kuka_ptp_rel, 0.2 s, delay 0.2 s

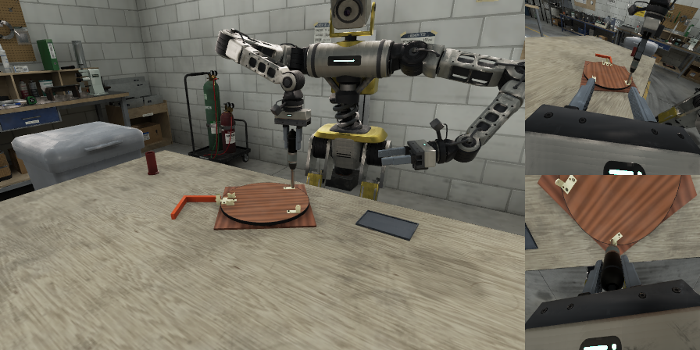R joints 106 29 -118 118 -86 67 -96, 352 -91 179, 0 0 -100, 1 -100 0, 31. L joints 29 80 -69 107 2 44 -130, 366 205 181, 31 -94 -15, -95 -31 0, 60. Torso joints 442. Base. Camera 1280 328 481, -80 -47 -37, -49 87 -4

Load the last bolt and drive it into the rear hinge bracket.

R: PTP_REL {A1 0.41, A2 0.37, A3 0.26, A4 0.29, A5 0.41, A6 0.34, A7 -0.20}
R: GRIP(20.7)
